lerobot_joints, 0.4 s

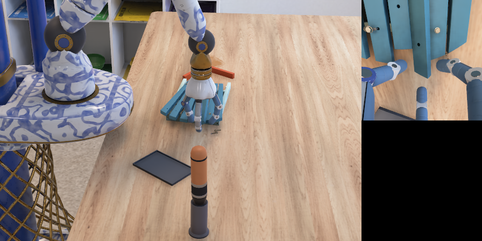R joints -10 34 -3 125 4 21 40, 428 51 42, 0 0 -100, 81 -58 0, 51, tips 0 -34 147, 29 17 147, -29 17 147. Torso joints 521. Base. Camera 485 -1508 903, -6 87 -48, 100 7 0
{"j1.pos": -10.1, "j2.pos": 33.8, "j3.pos": -2.6, "j4.pos": 124.7, "j5.pos": 4.2, "j6.pos": 21.3, "j7.pos": 39.9, "grip.pos": 36, "thumb_x.pos": 0.0, "thumb_y.pos": -33.6, "thumb_z.pos": 146.6, "index_x.pos": 28.9, "index_y.pos": 16.8, "index_z.pos": 146.7, "middle_x.pos": -28.8, "middle_y.pos": 16.7, "middle_z.pos": 146.5, "t1.pos": 520.8, "forward.pos": 0.0, "left.pos": 0.0, "turn_left.pos": 0.0}

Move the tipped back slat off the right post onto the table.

{"j1.pos": -10.1, "j2.pos": 33.8, "j3.pos": -2.6, "j4.pos": 124.7, "j5.pos": 4.2, "j6.pos": 21.3, "j7.pos": 39.9, "grip.pos": 12, "thumb_x.pos": 0.0, "thumb_y.pos": -14.7, "thumb_z.pos": 146.6, "index_x.pos": 12.8, "index_y.pos": 7.7, "index_z.pos": 146.8, "middle_x.pos": -12.6, "middle_y.pos": 7.7, "middle_z.pos": 146.7, "t1.pos": 520.8, "forward.pos": 0.1, "left.pos": -0.1, "turn_left.pos": 0.0}
